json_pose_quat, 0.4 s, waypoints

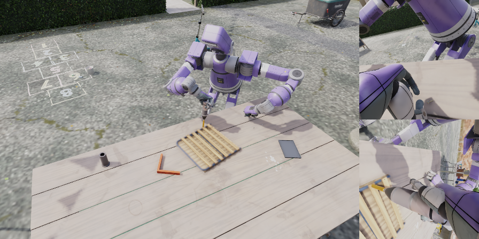R 516 73 188, 50 58 -64, -86 43 -28, 0, tips 71 93 79, 21 36 83, 4 38 72, -12 43 47. L 244 299 29, -30 6 -95, 19 98 0, 5, tips 18 -33 107, 18 -61 108, 6 -43 74, -10 -40 66. Base. Camera 1595 383 1063, -69 -33 -64, -43 90 -1
{"right": {"position": [0.516, 0.073, 0.188], "rotation": [0.411, -0.522, 0.740, 0.102], "gripper": 0.000, "thumb": [0.071, 0.093, 0.079], "index": [0.021, 0.036, 0.083], "middle": [0.004, 0.038, 0.072], "ring": [-0.012, 0.043, 0.047]}, "left": {"position": [0.244, 0.299, 0.029], "rotation": [0.156, -0.093, -0.983, -0.015], "gripper": 0.005, "thumb": [0.018, -0.033, 0.107], "index": [0.018, -0.061, 0.108], "middle": [0.006, -0.043, 0.074], "ring": [-0.010, -0.040, 0.066]}, "base": [0.000, 0.000, 0.000]}

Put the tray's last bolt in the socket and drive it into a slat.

{"right": {"position": [0.512, 0.071, 0.189], "rotation": [0.411, -0.523, 0.740, 0.101], "thumb": [0.065, 0.095, 0.081], "index": [0.021, 0.034, 0.076], "middle": [0.005, 0.039, 0.066], "ring": [-0.013, 0.045, 0.046]}, "left": {"gripper": 0.004, "thumb": [0.018, -0.033, 0.106], "ring": [-0.010, -0.040, 0.067]}}
